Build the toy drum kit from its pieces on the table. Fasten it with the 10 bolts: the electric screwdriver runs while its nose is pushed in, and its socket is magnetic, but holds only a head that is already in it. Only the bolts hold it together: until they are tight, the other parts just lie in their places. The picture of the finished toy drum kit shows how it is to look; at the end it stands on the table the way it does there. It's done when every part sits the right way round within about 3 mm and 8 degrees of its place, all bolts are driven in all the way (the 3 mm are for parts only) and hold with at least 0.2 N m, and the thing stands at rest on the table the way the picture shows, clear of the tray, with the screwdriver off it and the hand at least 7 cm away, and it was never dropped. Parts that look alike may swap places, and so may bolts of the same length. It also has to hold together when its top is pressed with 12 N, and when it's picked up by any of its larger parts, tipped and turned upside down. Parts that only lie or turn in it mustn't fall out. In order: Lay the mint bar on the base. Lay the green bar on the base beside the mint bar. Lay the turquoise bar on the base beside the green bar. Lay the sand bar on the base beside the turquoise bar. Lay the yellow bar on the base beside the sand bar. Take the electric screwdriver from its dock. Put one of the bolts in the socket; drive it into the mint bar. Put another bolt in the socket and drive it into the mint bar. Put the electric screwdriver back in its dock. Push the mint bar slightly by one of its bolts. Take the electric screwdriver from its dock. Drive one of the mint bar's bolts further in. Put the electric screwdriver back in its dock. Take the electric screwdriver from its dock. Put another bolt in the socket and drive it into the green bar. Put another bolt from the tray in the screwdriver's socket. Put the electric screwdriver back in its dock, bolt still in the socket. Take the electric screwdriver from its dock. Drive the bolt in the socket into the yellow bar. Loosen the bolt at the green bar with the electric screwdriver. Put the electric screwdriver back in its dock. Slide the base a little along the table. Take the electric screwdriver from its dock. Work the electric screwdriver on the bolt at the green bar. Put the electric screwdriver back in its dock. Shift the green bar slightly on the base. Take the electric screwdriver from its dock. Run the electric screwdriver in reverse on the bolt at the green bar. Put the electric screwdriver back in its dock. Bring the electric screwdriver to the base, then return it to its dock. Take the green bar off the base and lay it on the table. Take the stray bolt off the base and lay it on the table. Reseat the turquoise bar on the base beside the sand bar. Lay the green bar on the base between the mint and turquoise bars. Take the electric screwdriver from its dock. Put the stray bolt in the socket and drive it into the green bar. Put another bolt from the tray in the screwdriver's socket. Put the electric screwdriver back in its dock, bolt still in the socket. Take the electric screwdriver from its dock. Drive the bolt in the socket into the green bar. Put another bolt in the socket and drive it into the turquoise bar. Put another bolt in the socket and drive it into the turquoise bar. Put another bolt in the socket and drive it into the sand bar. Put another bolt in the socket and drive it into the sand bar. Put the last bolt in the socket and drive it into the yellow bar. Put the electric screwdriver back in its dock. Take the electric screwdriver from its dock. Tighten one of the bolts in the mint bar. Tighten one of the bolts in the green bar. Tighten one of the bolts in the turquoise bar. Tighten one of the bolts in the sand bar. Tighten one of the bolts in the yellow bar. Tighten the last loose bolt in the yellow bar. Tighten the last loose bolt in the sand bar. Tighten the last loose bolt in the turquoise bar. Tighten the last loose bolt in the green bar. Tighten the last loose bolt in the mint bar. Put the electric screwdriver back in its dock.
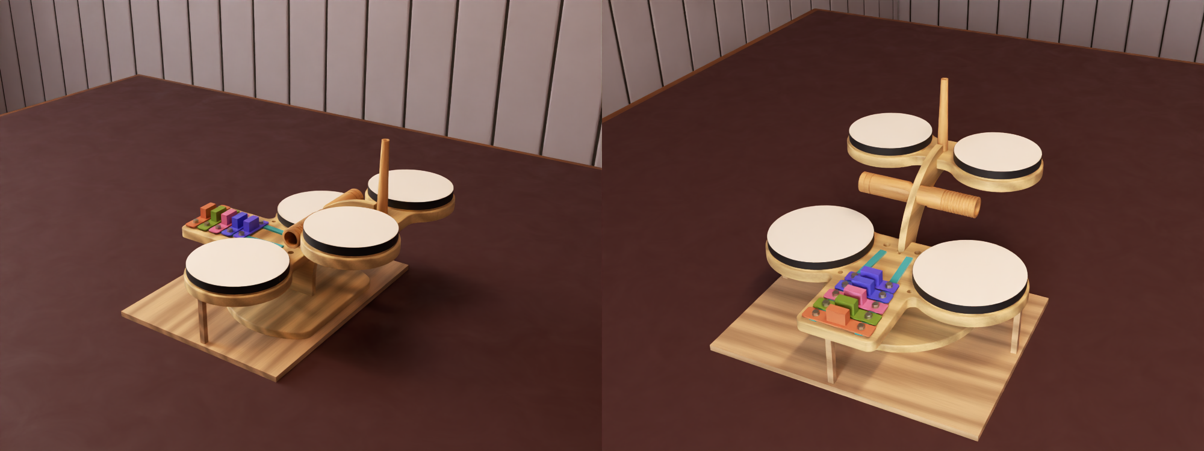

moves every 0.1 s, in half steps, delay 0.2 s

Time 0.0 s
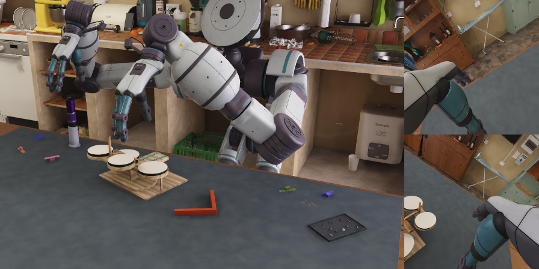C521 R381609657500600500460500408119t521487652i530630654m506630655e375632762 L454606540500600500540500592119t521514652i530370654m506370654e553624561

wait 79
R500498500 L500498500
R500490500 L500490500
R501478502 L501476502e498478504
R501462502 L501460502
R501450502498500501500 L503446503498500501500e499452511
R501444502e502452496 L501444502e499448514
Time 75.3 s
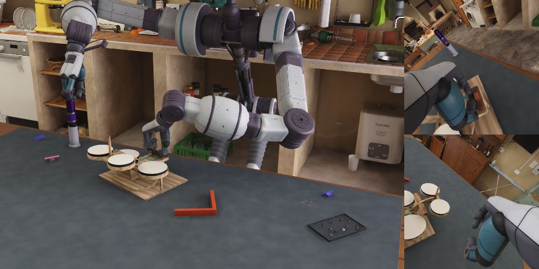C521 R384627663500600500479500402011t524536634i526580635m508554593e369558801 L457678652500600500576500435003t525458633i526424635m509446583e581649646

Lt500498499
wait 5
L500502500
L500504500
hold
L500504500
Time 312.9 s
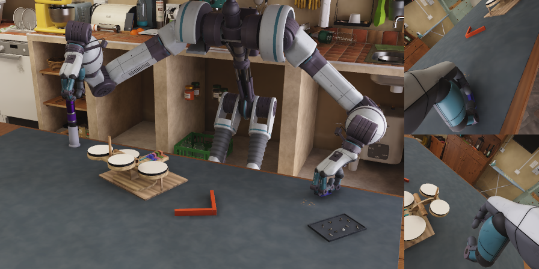C521 R384627662500600500479500402012t524536633i526581635m509555593e382641778 L606695610500600500585500553006t524461633i526423634m509446587e671660723

Li500501500
Li500501500
Lt500498499i500502500
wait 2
Lt500498500
hold
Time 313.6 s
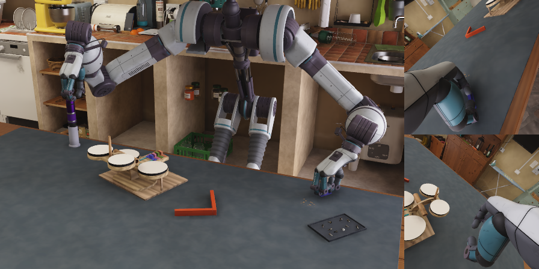C521 R384627662500600500479500402012t524536633i526581635m509555593e382641778 L606695610500600500585500553004t524459633i527424635m509445583e671660723

hold
Li500502499
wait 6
L498494501
L495484503
L490464503500502500500e502494490
L484444504500506500500
L475424504500508500500
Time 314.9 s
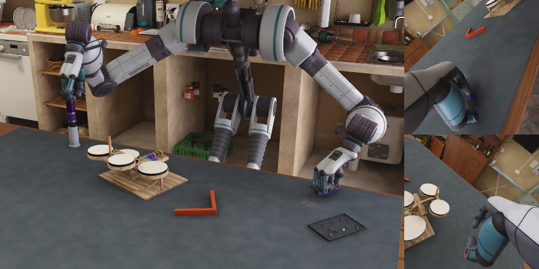C521 R384627662500600500479500402012t524536633i526581635m509555593e382641778 L605692610500600500585500553004t524459633i527424634m509445583e671660722

L465414507500510500500
L455416506501512502500
L446430509503514501500
L433450511502518499500i500502500e492484447
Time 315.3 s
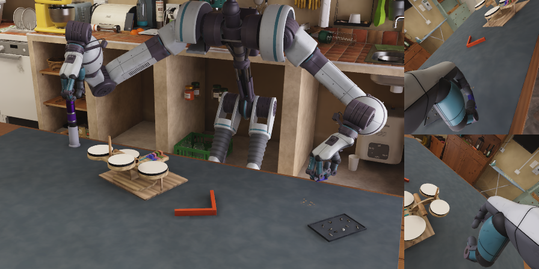C521 R384627662500600500479500402012t524536633i526581635m509555593e382641778 L599677611500600499588500548004t524459633i527425634m509445583e673654714

L420468516500520500500
L409484521501522502500
L402494525501522502500t501497499
L400502524501522502500e460516451
